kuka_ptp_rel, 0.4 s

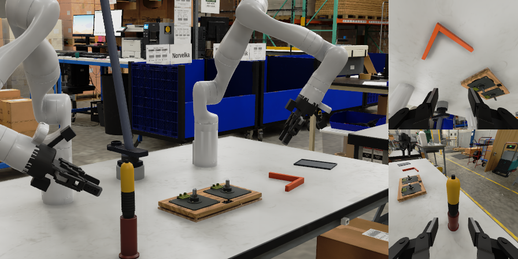R joints -37 49 27 95 -66 95 -27, 495 -501 938, 44 75 -49, 87 -50 0, 55. L joints 18 43 47 91 -38 92 -5, 448 309 931, -35 -35 -87, 70 -71 0, 55. Camera 1469 -1156 1275, -69 70 -18, 71 71 1

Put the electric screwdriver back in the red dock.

END
